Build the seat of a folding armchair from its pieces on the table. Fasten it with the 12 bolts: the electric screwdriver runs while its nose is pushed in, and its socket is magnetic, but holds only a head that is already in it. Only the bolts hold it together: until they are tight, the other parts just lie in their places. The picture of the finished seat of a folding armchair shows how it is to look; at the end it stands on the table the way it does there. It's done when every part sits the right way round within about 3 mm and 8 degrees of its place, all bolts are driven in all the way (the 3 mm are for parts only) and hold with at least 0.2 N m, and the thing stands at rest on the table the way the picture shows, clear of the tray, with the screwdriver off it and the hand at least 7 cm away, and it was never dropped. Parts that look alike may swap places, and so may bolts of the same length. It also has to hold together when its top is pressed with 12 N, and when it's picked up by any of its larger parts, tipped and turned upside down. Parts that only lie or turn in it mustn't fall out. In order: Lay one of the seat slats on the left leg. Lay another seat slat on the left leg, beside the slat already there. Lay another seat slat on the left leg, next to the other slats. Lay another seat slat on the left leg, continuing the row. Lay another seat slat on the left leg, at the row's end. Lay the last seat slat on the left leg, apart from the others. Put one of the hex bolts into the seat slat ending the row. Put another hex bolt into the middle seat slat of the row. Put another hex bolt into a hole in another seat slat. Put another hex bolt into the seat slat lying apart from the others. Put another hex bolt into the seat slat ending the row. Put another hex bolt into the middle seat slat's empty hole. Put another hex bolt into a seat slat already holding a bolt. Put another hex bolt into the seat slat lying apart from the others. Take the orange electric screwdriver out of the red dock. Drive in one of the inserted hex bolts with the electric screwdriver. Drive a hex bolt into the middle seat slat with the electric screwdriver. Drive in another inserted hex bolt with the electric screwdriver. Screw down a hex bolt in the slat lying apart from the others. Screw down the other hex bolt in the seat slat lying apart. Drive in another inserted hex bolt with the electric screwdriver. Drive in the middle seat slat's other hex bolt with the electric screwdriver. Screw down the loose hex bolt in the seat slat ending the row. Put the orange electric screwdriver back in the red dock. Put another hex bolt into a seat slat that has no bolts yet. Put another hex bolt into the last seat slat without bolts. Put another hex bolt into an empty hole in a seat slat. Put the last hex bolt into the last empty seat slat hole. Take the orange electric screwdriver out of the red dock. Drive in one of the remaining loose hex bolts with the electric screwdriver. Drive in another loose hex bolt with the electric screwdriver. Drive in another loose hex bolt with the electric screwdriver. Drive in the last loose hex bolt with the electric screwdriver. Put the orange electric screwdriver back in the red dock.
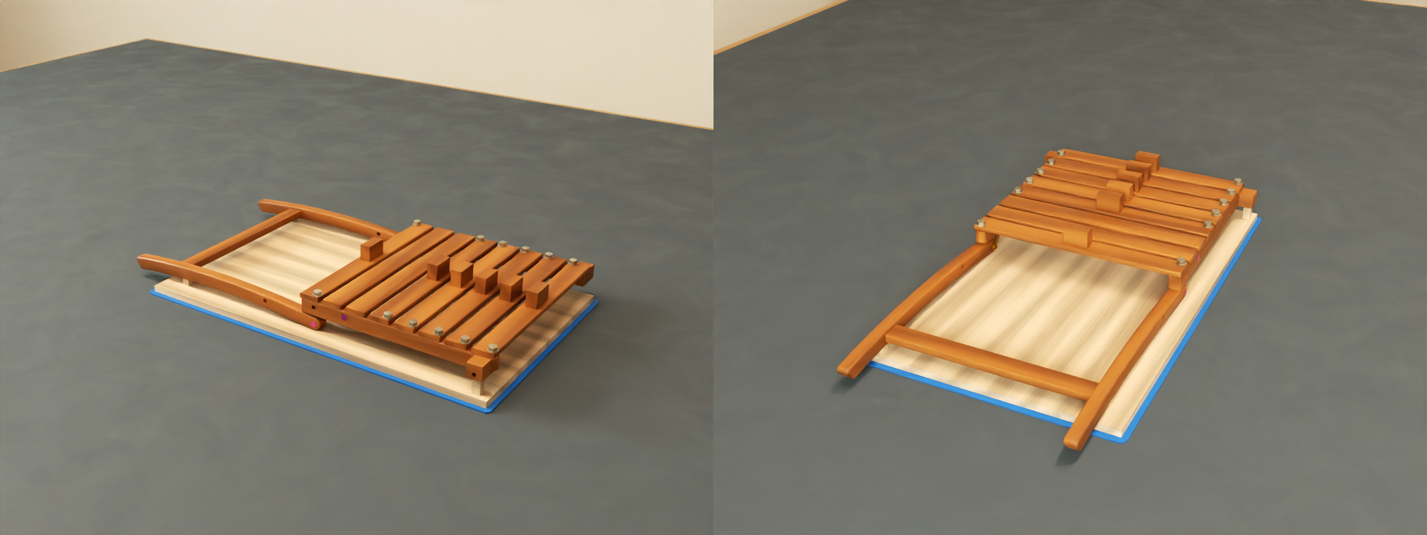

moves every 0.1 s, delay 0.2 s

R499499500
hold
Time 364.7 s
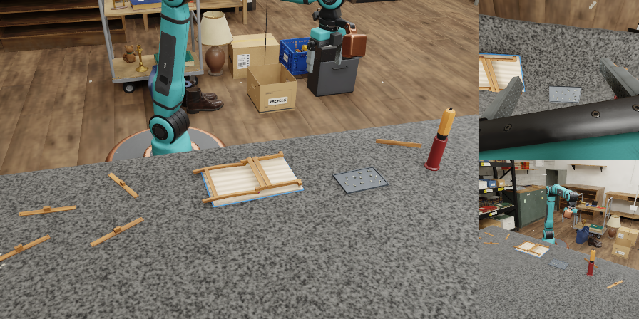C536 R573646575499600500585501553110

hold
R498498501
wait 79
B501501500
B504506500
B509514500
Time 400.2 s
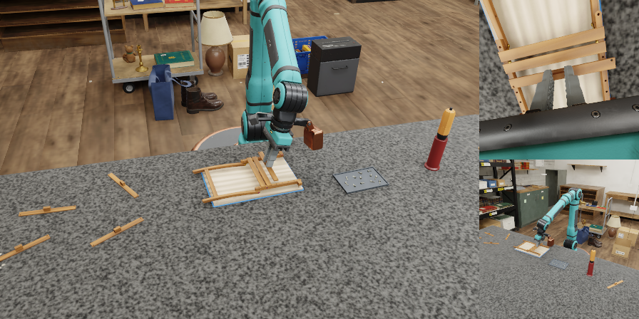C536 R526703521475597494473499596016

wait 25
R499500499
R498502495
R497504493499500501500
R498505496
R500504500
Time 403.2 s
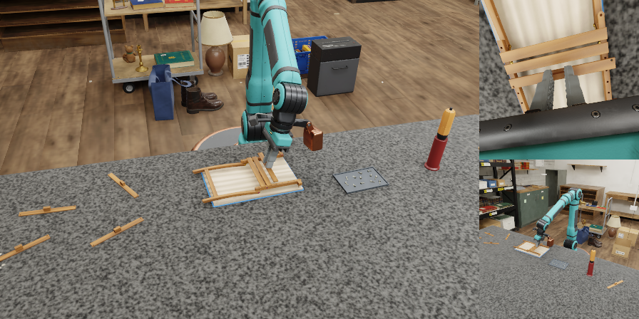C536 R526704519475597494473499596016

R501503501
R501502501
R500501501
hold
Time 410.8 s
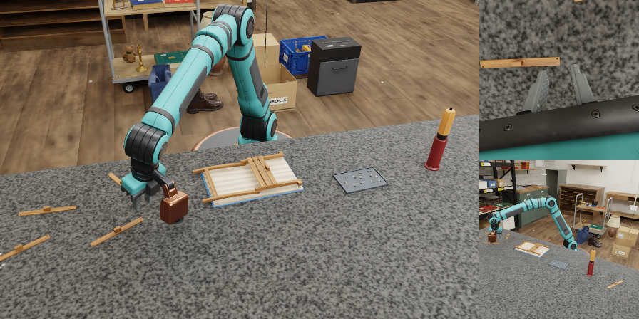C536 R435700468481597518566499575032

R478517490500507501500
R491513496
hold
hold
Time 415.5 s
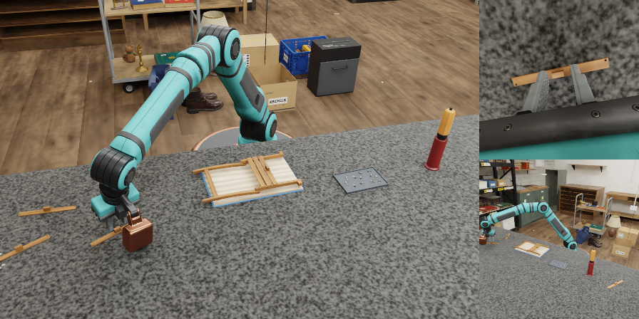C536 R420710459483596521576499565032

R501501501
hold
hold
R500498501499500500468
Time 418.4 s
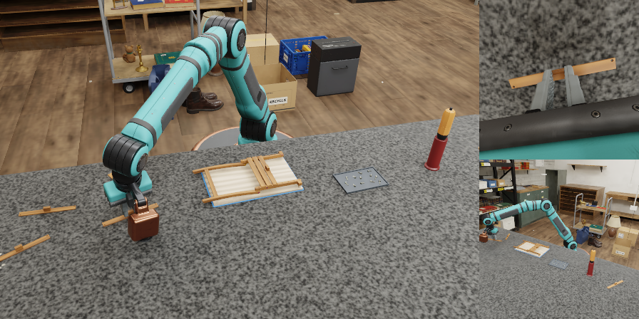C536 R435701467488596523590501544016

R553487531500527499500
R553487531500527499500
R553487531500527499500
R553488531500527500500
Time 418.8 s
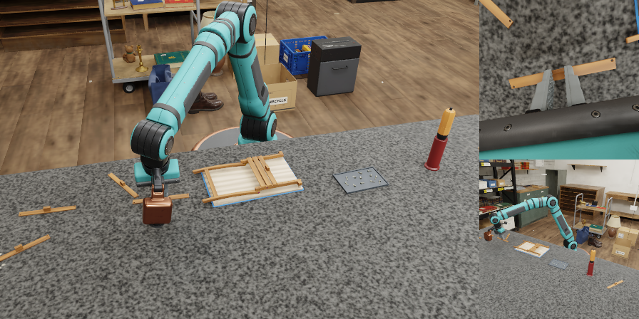C536 R454697478497597526600500510016

R552490531500527500500
R553493531500527499500
R554496531500527499500
R554498530500527499500
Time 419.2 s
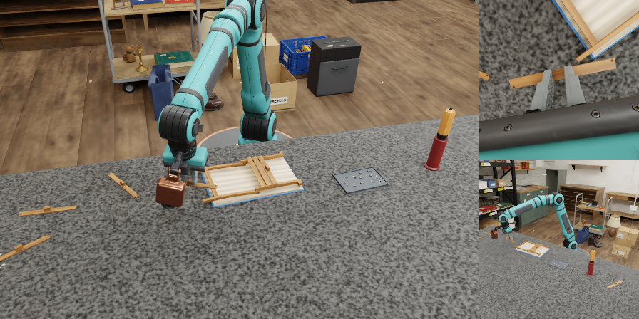C536 R474693489505597525597501475016

R554501530500527499500
R552503529499527499500
R552504529499527500500
R553503529500528500500
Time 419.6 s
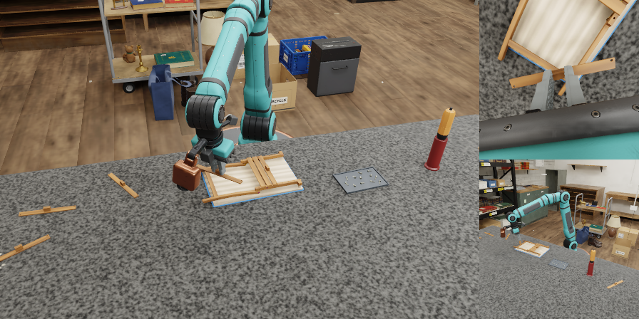C536 R494694500514597521582501442016

R553503529500528499500
R552504530500527499500
R551505530500526499500
R548508528500525500500
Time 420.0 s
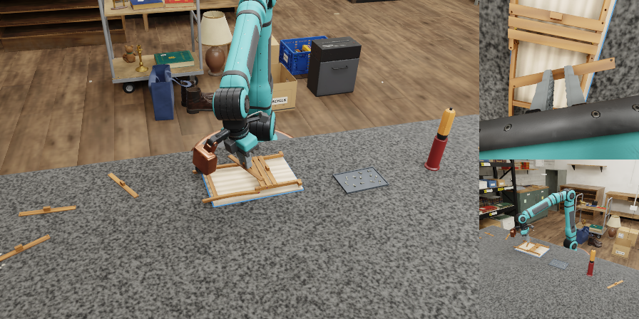C536 R514695511520597515556501417016

R536515520499519500500
R521521512499511500500
R508517505500504499500
hold
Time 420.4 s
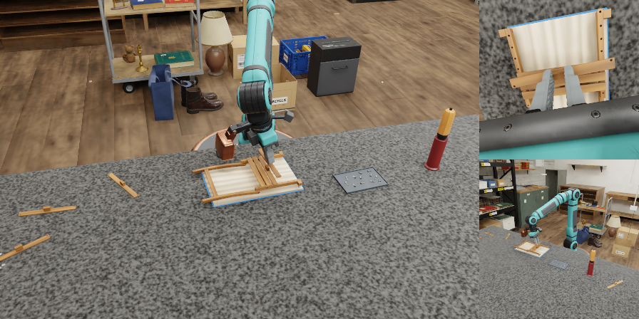C536 R530700520523597507530500404016

hold
hold
hold
R500499501
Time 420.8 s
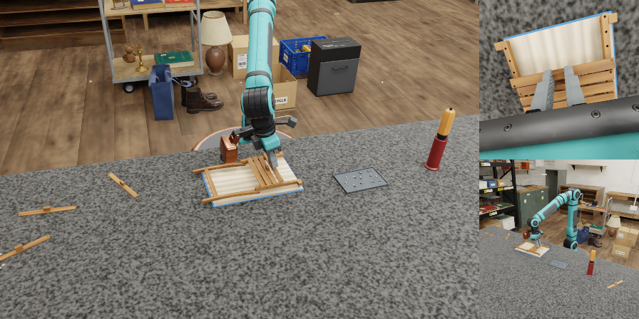C536 R531703520524597507528500404016

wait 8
R500500501
R500502501
R500503501
R500503501
R500503501
R500502501
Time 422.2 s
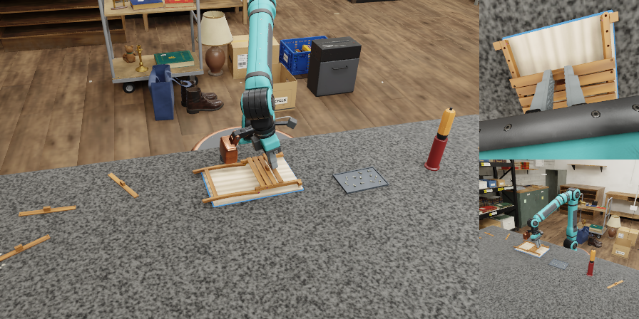C536 R531704520524597507528501404016

R501501501
R501500502
hold
R501500502500500500515
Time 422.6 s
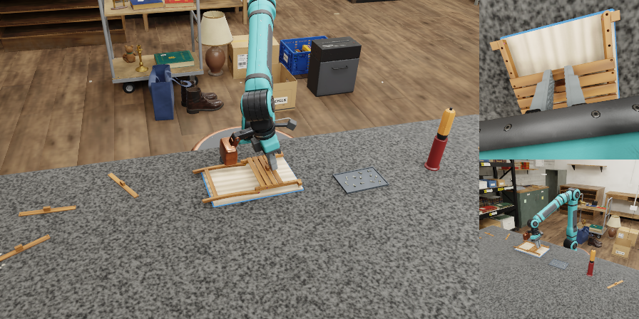C536 R531706520524597507528500404016

R501500502500500500510
hold
R500499501
hold
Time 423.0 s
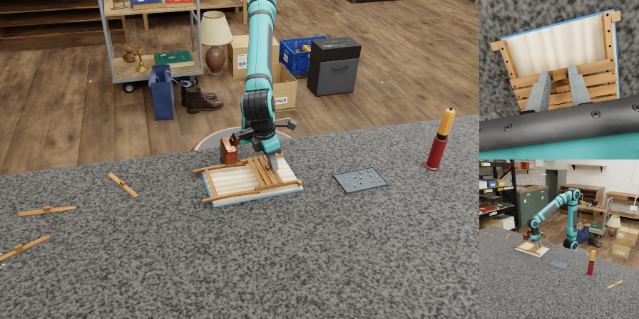C536 R531706521524597507528500404026

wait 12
R499496501
R496484501499499501500
R488475500499498501504
R471477498500496500500
R454487495500495500497
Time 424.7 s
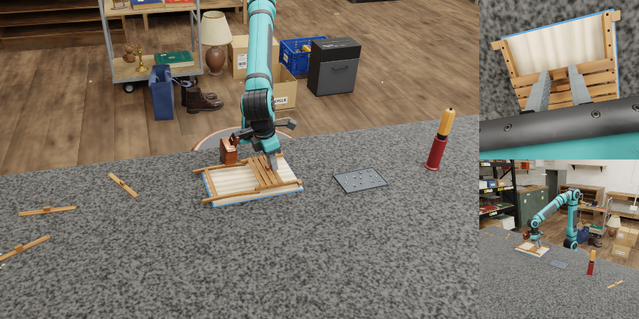C536 R531704520524597507528500404026

R443495494500493500500
R440498494500493500500
R440500495500493500500
R440501495500493501500
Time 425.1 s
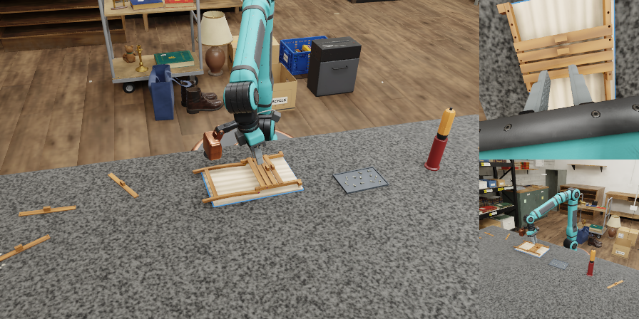C536 R513698518523597509535500406027

R441500496500493501500
R441499496500492501505
R439500496500492501500
R438500496500493501497
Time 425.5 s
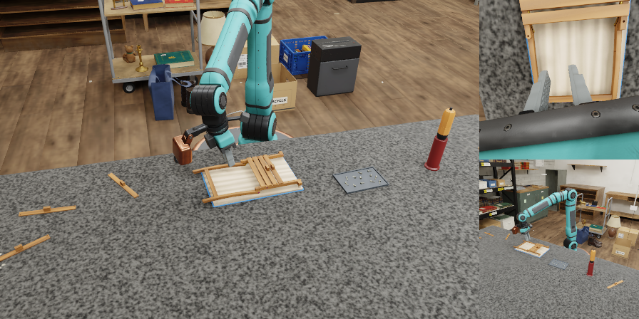C536 R491699517523597511543500410028

R438501497500493501500
R439500496500493501500
R440501497500493501500
R439501497500493500500
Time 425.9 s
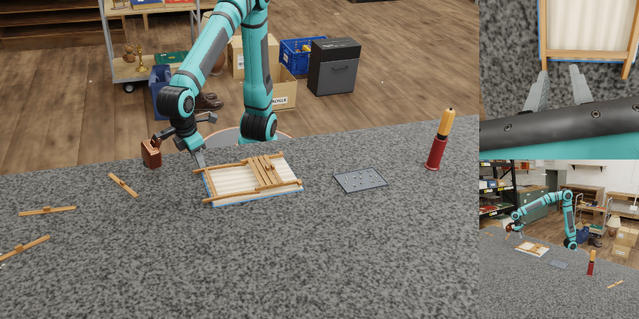C536 R468699515522597513552500415029

R439500496500493500500
R440500495500492501505
R441501495500492501500
R441501495500492501500
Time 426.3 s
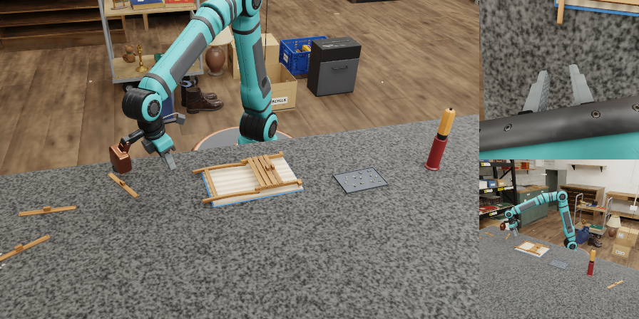C536 R445699513521597515559500420029

R441502495500493501500
R445505496500494501505
R460512497500495500497
R475518499
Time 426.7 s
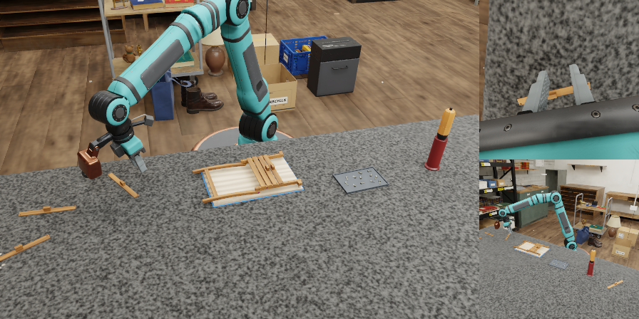C536 R425700512519597517566500425034

R490514500
hold
hold
R500498501
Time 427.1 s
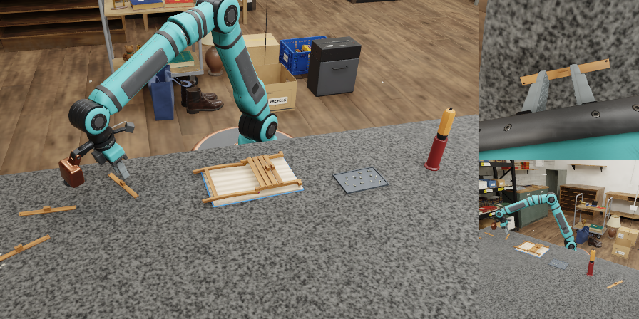C536 R414706511519596518569500428031

hold
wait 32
R500500500
R501505498
R501511496
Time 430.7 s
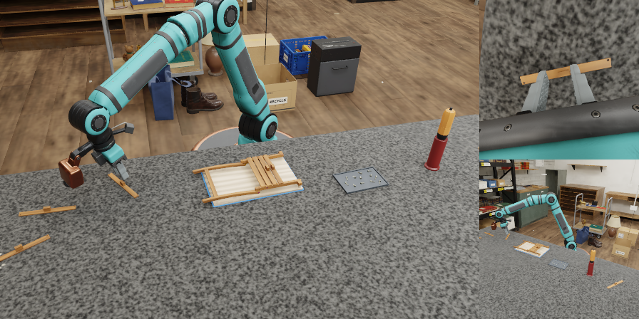C536 R414706511519597518569500428031

R501514496
R500514498
R500510500
R500505501
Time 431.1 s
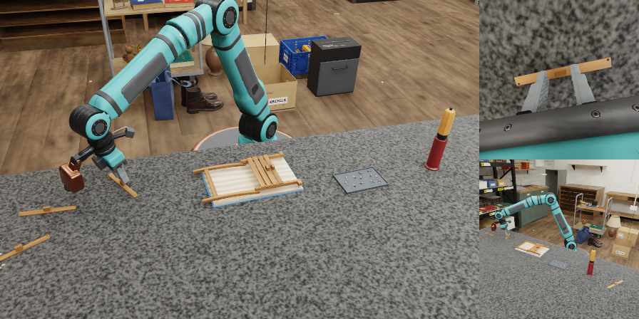C536 R414710509519597518569500428031

R500501501
hold
R500499501500500500468
hold
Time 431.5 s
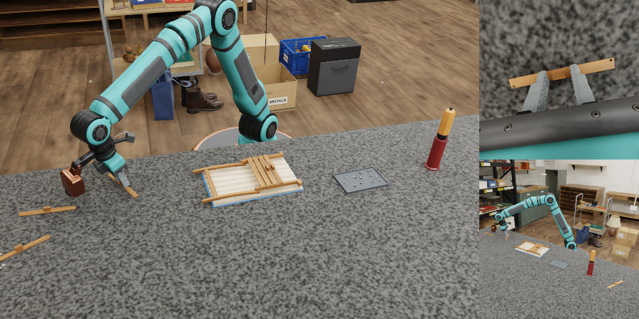C536 R414713509519597518569500428031

hold
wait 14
R501498501
R503487502
R507473503499501500500
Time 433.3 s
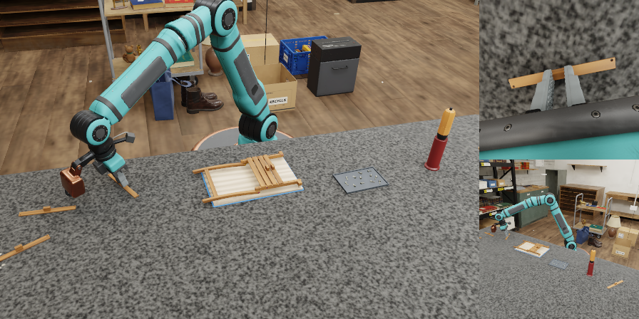C536 R414713509519597518569500428016

R524469504499505501500
R544476505500509500500
R558485507500511500500
R561490508500512499500
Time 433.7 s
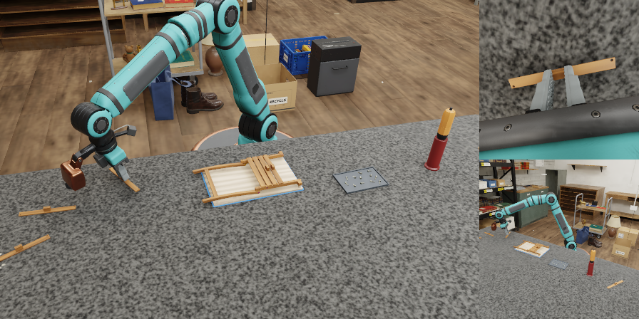C536 R417706509519597517568500426016

R562493508500512499500
R563495508500512499500
R565495508500512499500
R565495507500513499500
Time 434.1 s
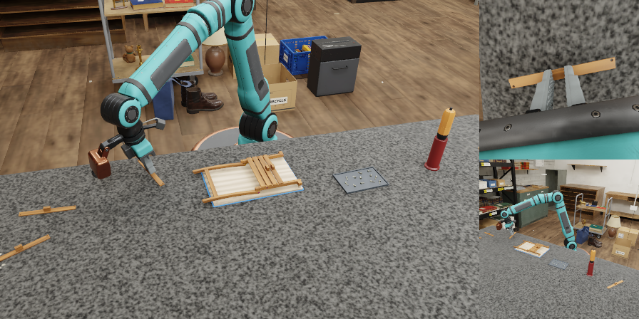C536 R442702512521597514554500416016

R563495506500512499500
R562495506500511500500
R561495506499509500500
R561495507499507499500
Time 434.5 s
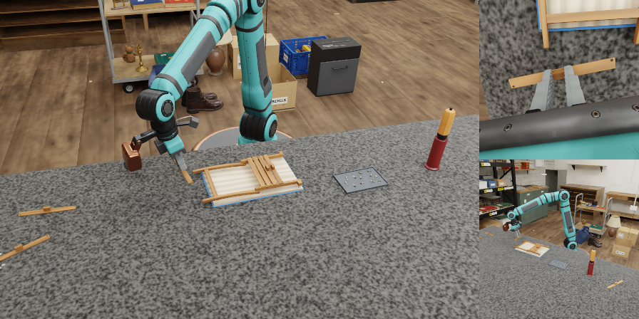C536 R463701514523597511542500409016

R562495508499504499500
R564494508500503499500
R565494509500502499500
R564495509500502499500
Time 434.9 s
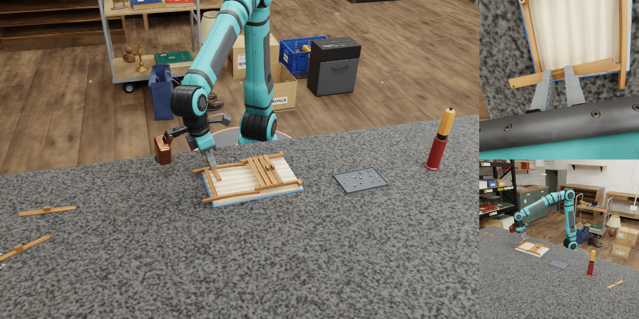C536 R486699516524597508533500406016

R563495509500502499500
R563495509500502499500
R563496509500502499500
R561499508499502499500
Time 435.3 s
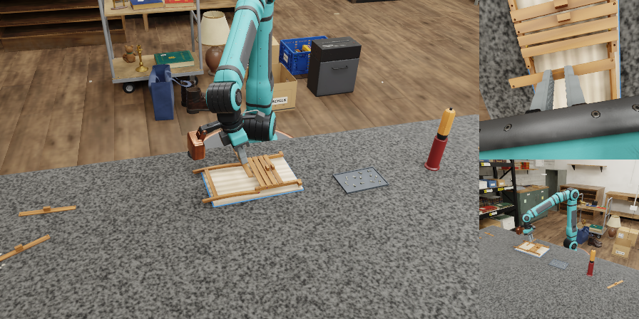C536 R513698519524597508530500405016

R547508506
R530517505500501499500
R514517503
hold
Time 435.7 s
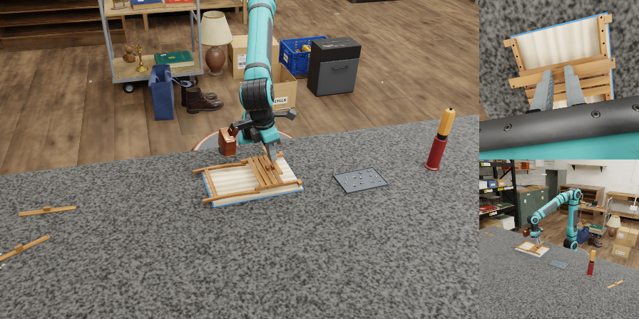C536 R533699521524597507528500404016

hold
hold
R500499501
hold
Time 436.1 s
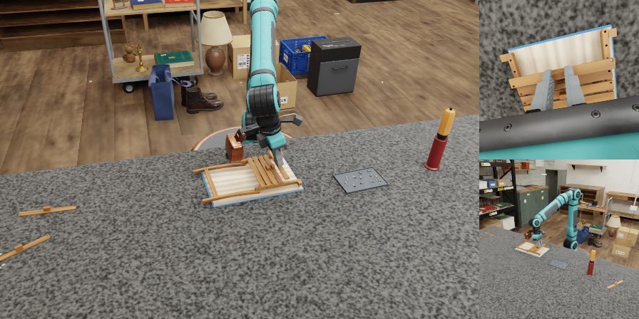C536 R536703522525597507528500404016

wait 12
R500500501
R500503501
R500504501
R501505501
R501503501
R500503501
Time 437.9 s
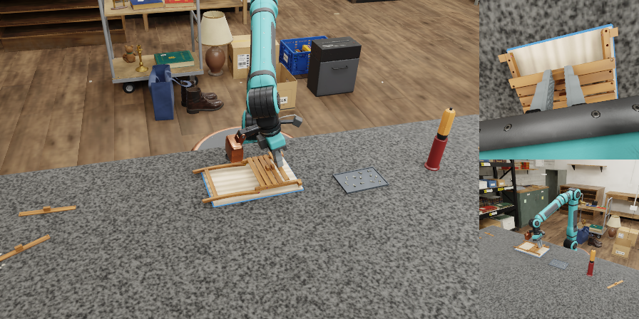C536 R536704522525597507528500404016

R499502501
hold
R500500501
hold
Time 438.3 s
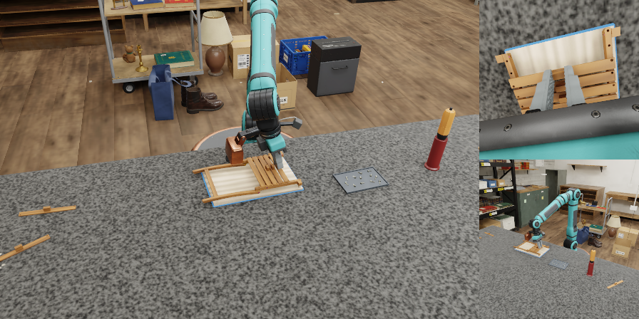C536 R535706522525597507528500404016

R501499501499500500515
R501499501499500500510
hold
R500499501
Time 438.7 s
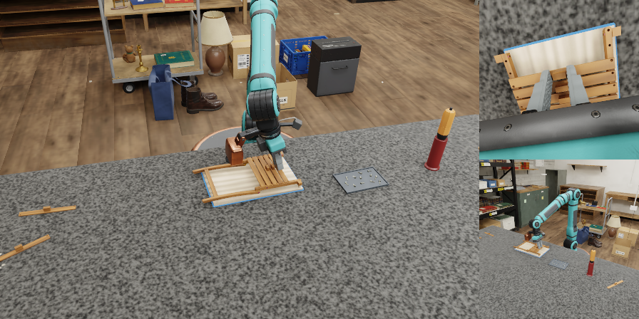C536 R536706522525597507528499404026

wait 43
R499495501500501500500
R496483501
R488475499500504500500
R470478493500509500500
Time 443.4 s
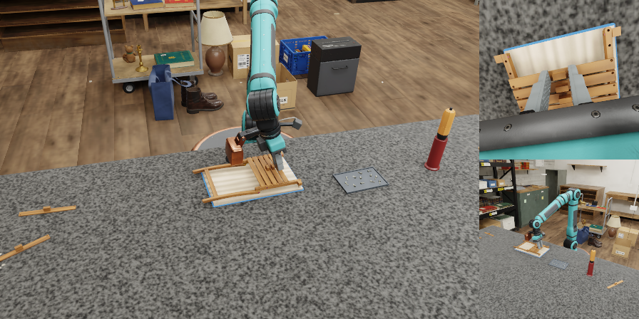C536 R535705522525597506527499404026

R454488488500514500504
R444496485500516500500
R442499486500516500497
R442500485500516501500
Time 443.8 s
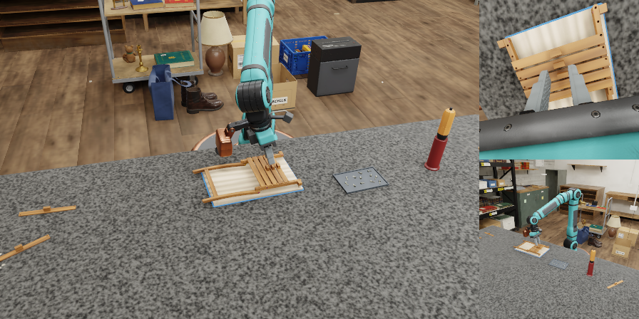C536 R526699519526597504517499402031

R442500485500517501500
R442500486500517501500
R442500486500517500500
R442499485500517500500
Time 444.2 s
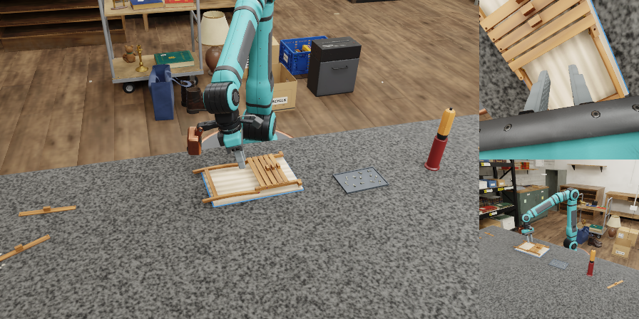C536 R504699513526597499496500400028

R441500485500517501504
R440500485500516501500
R440499484500516501497
R440500484500517501500
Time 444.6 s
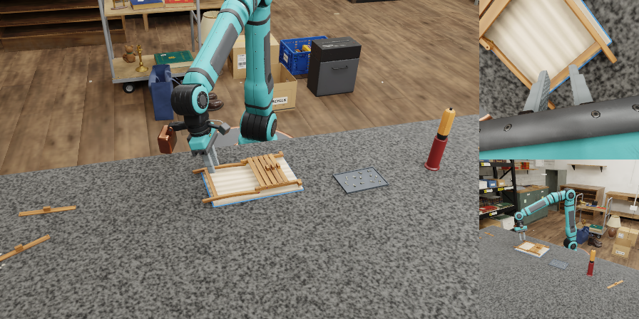C536 R479699507525597492472500404032

R441500485500517501500
R441500487499517500500
R441500487499517500500
R442501487500517501500
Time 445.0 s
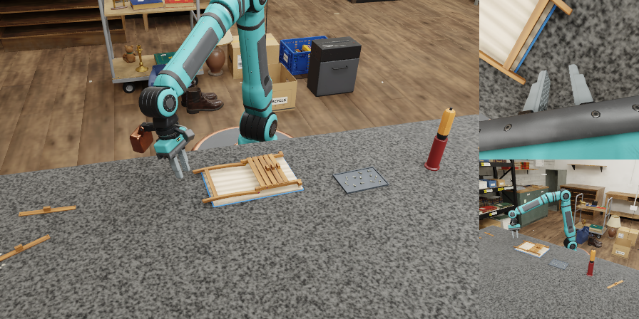C536 R460699502523597488454500411029

R443500487500517501504
R442499486500517501500
R441498486500517500500
R442499486500517500497
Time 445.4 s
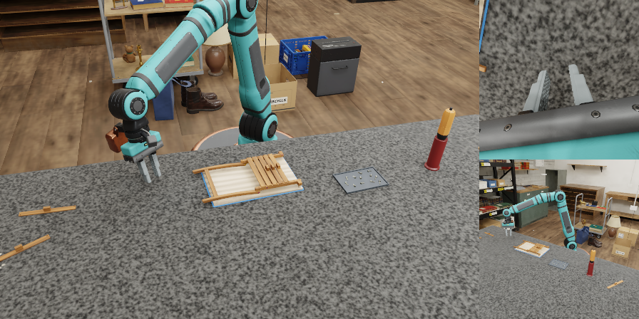C536 R435700496519597483434500425033

R443500486499516501500
R442500486499516501500
R440500486500517501500
R439500486500517500500
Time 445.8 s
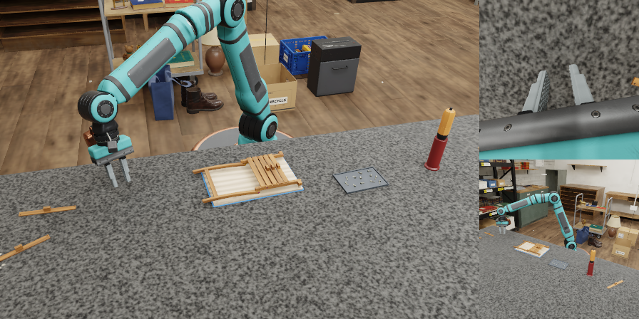C536 R413700491515597479419500441030

R440500486500517500500
R441500487499517500505
R442501487499517501500
R442502487499516501496
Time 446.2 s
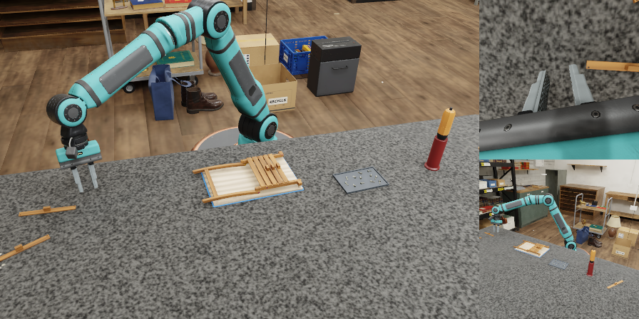C536 R393700486511597477409500458030

R448505487500515501500
R462512490500511500500
R478516495500507500500
R491511499
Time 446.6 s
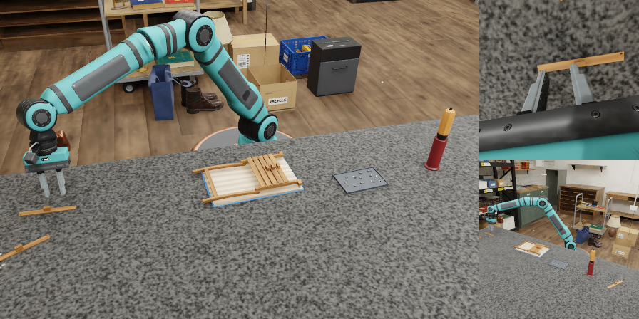C536 R369702480505597475402500480031

hold
R500499501
hold
hold
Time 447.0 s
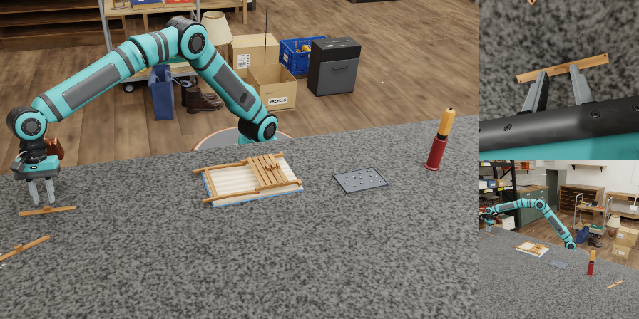C536 R365707479504597475401500484031

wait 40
R501501501499499500500
R501507500499498500500
R501512501500498500500
R500513501500498500500
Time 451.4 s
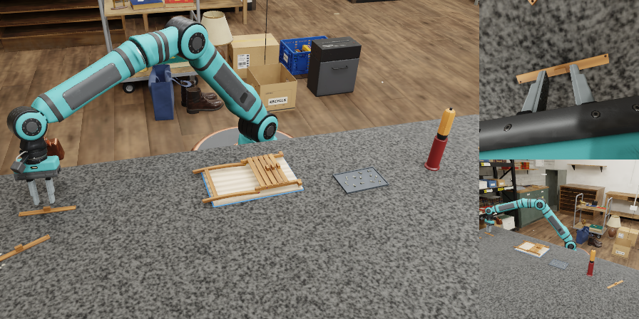C536 R365708479504597474401500483031

R500510501
R500506501
R500503501
R500501501
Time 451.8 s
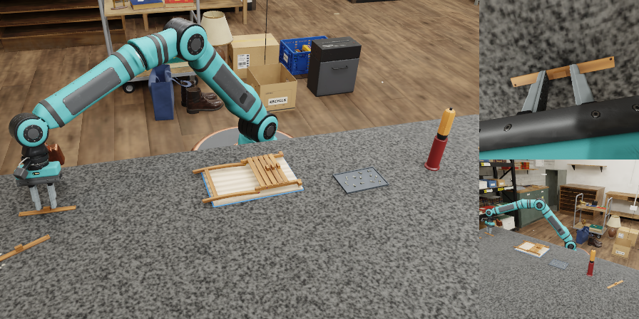C536 R365713479505597475402500481031

hold
R501499501500500500469
hold
hold
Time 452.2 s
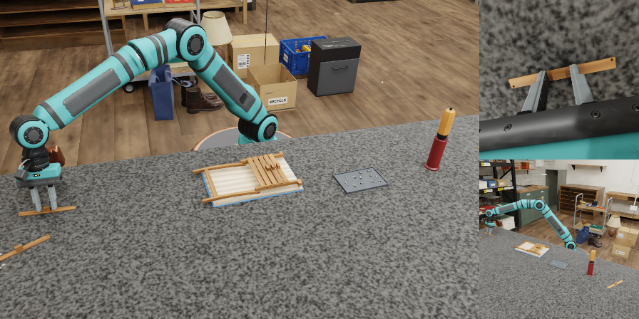C536 R365713479505597475402500481021

R500498501
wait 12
R503489502500499500500
R507477503500498500500
R523472507500494501500
